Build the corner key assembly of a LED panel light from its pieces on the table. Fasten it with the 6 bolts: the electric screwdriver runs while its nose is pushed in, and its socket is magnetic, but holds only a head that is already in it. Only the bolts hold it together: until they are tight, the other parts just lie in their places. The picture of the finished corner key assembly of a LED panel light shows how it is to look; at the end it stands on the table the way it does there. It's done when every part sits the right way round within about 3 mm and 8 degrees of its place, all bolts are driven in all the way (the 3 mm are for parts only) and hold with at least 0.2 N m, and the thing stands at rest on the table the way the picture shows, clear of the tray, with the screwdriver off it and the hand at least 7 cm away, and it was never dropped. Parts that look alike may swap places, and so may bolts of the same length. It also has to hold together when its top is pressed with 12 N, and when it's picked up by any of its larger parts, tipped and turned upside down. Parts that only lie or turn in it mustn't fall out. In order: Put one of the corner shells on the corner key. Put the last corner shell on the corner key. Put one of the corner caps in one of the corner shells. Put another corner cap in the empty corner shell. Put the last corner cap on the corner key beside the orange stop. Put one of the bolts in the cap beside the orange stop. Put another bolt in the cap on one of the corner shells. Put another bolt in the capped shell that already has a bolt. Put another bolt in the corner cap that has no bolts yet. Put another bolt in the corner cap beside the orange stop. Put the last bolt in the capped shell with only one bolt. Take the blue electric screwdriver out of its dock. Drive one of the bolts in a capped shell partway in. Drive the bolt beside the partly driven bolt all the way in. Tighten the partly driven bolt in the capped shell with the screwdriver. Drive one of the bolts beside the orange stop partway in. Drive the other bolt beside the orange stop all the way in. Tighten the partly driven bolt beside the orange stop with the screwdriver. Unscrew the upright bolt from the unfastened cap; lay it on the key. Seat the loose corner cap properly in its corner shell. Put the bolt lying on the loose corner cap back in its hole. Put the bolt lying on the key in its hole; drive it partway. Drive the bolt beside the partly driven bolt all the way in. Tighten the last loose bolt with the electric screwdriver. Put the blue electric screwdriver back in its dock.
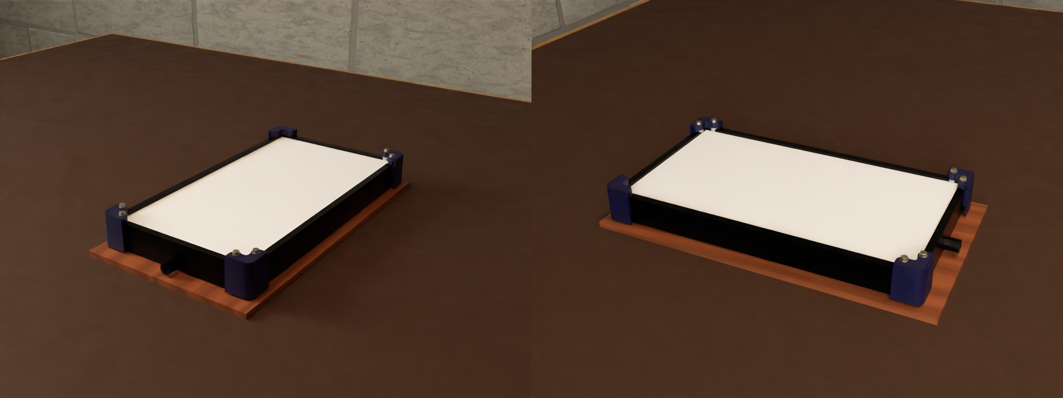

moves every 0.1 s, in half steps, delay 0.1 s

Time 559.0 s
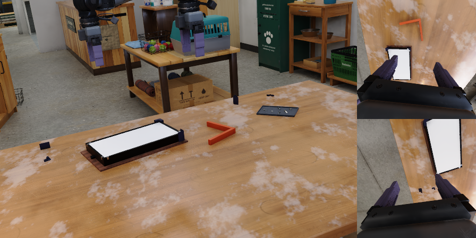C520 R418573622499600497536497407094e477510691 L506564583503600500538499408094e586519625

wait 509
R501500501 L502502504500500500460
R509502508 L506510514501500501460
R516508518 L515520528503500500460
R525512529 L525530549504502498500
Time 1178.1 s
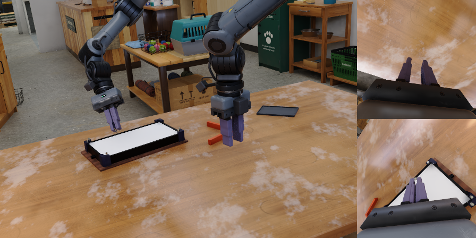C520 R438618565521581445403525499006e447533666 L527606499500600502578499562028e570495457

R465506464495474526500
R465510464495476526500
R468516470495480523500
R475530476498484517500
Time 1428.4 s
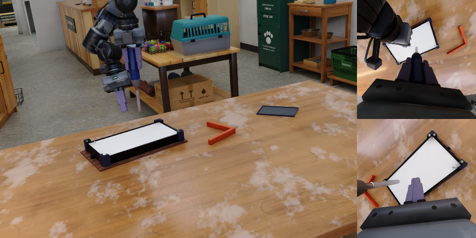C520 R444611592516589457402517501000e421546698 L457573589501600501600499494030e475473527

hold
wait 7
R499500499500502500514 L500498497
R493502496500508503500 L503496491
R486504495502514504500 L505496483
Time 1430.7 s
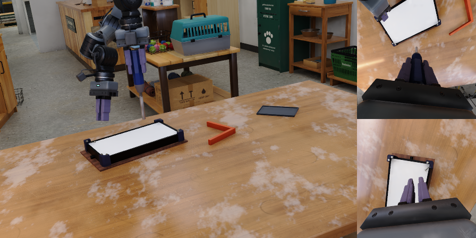C520 R423616584485595473428509569014e430552684 L464569557503600496600497496030e502468508

R470506494514532491500 L517494439
R470508494514530488500 L516496440500498500500
R472508492515530487500 L514496442
R470510491518530487500 L513494443501500499500
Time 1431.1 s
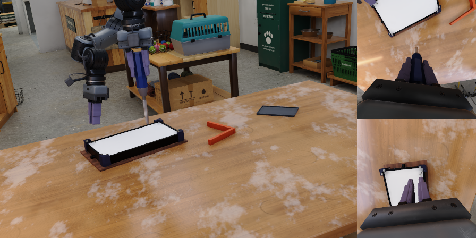C520 R417618582488598486448506585014e435553671 L468568544503600496600497497030e515467503

R470512491517526486500 L512494442503500500500
R476518493517524486500 L513494443e555496489
R482532496515520487500 L514498445501500501500
R487540496510512490500 L512500445504500501500
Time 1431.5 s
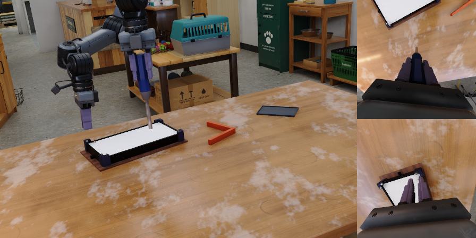C520 R411621580498600501466499594014e434548657 L471568531503600498600497497030e526467501

R491536497504506496500 L510500449
R497526497 L510498455501500501500
R500516500 L509498462501500501500
R500506500 L506498470
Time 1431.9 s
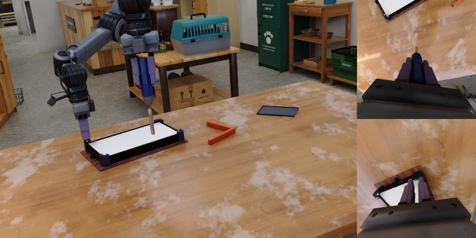C520 R410629580502600504470497595014e433546655 L473568520502600500600498497030e535469500

R499502499 L504498482501500501500
L503498489
L503498494
hold
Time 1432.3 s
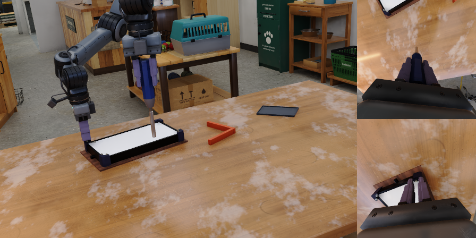C520 R410629580502600504470497595014e433546655 L474568517502600501600498497030e538469500

hold
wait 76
R500502500500500500503
R500506497
R500508497
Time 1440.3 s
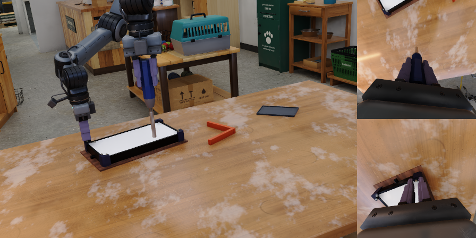C520 R410629580502600504470497595014e433546655 L474568517502600501600498497030e538469500

R501506499
R500504500500500500497
R500504500
hold
